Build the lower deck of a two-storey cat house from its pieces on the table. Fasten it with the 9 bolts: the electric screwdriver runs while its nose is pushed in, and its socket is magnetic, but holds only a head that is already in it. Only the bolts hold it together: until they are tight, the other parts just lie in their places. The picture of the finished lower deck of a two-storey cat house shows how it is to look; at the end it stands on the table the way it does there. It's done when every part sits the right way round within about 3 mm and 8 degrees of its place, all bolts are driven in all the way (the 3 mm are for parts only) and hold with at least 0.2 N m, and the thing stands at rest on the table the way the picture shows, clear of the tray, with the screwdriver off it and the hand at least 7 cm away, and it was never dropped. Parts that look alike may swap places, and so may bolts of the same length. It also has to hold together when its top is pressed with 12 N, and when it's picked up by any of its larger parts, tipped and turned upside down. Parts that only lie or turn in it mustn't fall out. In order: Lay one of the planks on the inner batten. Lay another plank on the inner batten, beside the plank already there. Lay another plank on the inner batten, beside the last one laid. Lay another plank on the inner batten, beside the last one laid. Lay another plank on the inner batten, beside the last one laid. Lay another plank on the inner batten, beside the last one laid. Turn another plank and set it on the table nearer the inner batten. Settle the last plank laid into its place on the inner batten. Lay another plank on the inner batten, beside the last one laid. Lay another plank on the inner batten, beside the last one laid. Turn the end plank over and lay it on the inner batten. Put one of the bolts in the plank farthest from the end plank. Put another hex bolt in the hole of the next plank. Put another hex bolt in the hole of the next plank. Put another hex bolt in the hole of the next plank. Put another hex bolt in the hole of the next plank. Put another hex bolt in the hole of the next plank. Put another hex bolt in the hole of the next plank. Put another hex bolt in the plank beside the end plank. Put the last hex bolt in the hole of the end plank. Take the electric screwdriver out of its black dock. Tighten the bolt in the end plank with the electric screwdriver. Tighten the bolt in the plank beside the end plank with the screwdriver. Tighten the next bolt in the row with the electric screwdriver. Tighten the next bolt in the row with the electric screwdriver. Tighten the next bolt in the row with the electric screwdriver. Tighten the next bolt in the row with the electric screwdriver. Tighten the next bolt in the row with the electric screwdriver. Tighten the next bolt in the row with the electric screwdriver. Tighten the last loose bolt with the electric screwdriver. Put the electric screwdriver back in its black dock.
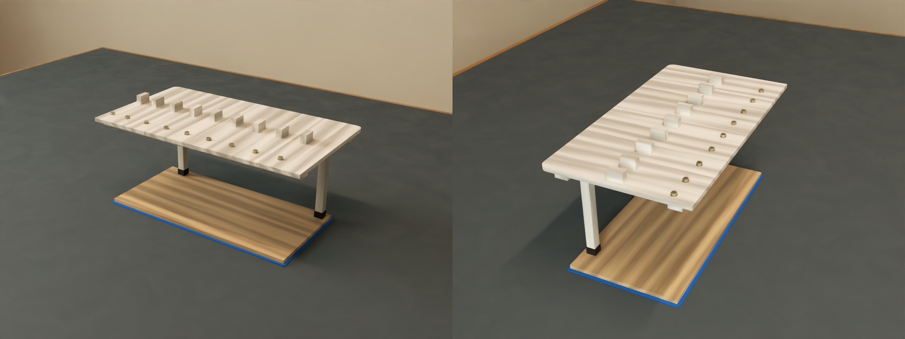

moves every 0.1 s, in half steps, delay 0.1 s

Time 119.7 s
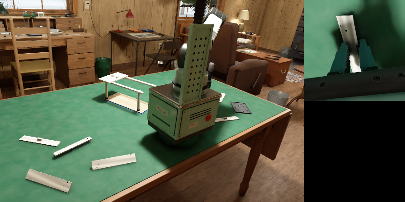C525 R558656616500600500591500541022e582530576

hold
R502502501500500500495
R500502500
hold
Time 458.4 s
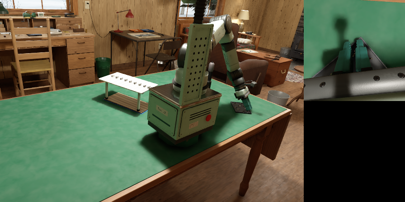C525 R658654570547582466442500419012e591537574

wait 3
R500502500
R500504500
R500504500
R500504500
R501504498
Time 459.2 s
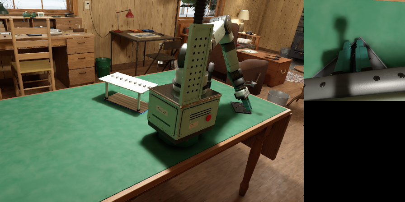C525 R658654570547582466442500419012e591537574

R501506498
hold
R500504500
hold
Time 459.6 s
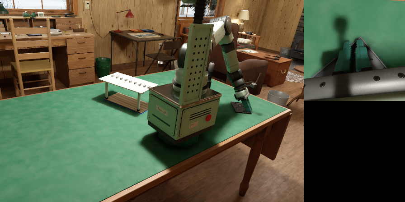C525 R658656570547582466442500419012e591538574

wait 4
R500500500500500500488
hold
hold
hold
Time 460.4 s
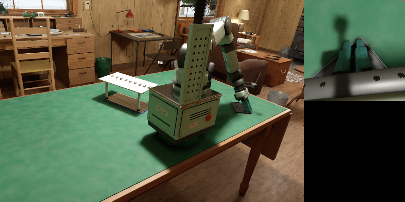C525 R658656570547582466442500419012e591538574

hold
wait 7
R497496505
R492490510
R490490515
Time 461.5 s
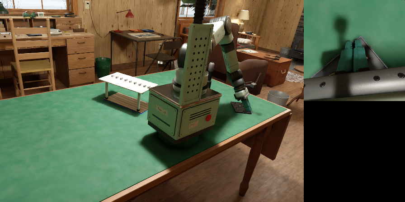C525 R658656570547582466442500419006e591538574

R487498516
R492504511
R495506504
R499506502
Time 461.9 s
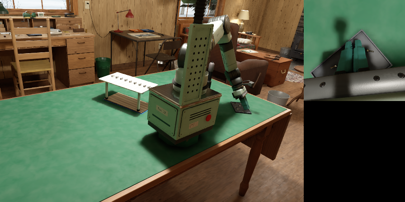C525 R656655573547582466442500419006e589537575

R500504500500500500514
R502502501500500500509
hold
R500500500
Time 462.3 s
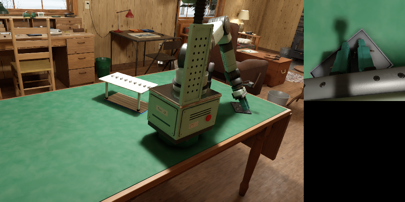C525 R656656573547582466442500419016e589538575

hold
R500494500
R500488500500500500513
R500480500
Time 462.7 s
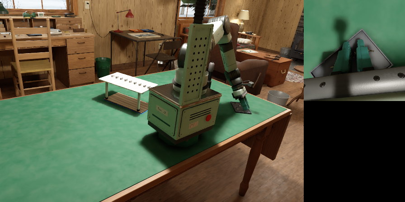C525 R656655573547582466442500419015e589538575

R500474500
R500472500
R500478500
R500486500
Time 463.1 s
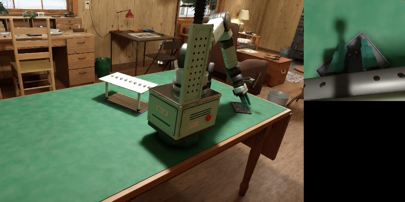C525 R656649573547582466442500419028e589533574

hold
hold
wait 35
R502498501501498503500
R504498505500490504500
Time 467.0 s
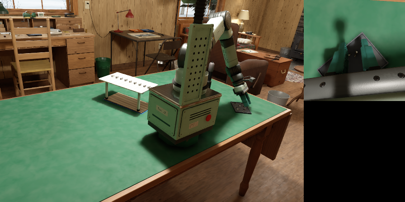C525 R656648573547582466442500419028e588532573

R506496510499480511500
R503498511497464519500
R501498510495452525500
R500498509496444528500
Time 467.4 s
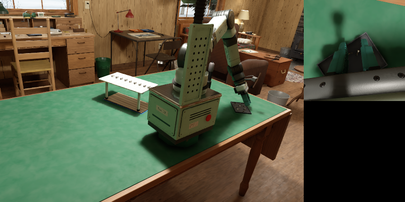C525 R656648575544585472455494411028e592529569

R501498510499442527500
R501498510499442522500
R501498510500440521500
R501498510502438517500
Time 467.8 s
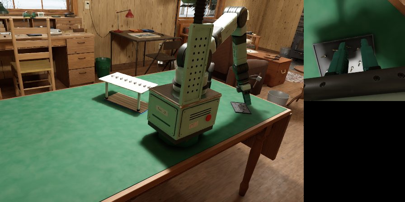C525 R656647577536592487498487401028e603523558

R500496509504438514500
R499498511504436514500
R499498511506438510500
R499498511508438507500
